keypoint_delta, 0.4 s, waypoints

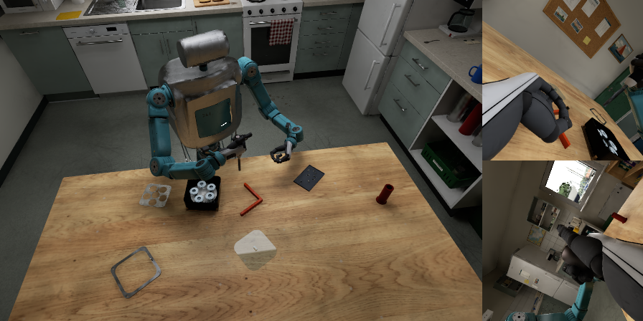R -22 778 863, 22 -30 93, 98 8 -20, 0, tips 67 95 79, 21 30 70, 5 31 60. L 117 1004 908, -93 11 -34, -34 2 94, 0, tips 18 -42 106, 19 -54 108, 7 -45 63. Base. Camera 1902, -2 75 67, 100 3 0

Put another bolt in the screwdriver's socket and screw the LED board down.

R574466553486501502486502504t498501501i500501496m500503497 L472522496503447490505446491t502484489i504516488m500500500 B500500500
